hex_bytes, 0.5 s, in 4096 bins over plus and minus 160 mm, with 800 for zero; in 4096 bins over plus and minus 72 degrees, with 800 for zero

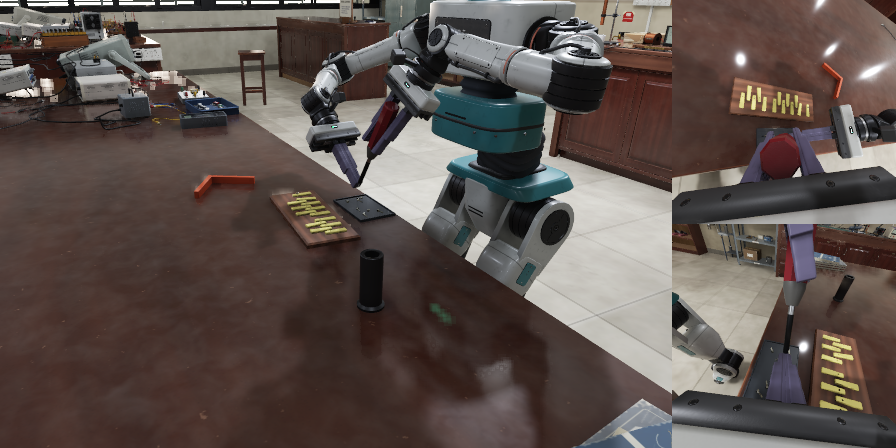R 48 419 1205, 40 63 -67, -86 0 -51, 0. L 83 304 1135, -52 83 20, -45 -47 76, 33. Base. Camera 489, 0 40 91, 100 0 0

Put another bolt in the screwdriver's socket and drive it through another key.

800800800800800800E3F800800800800800800FFE800800800
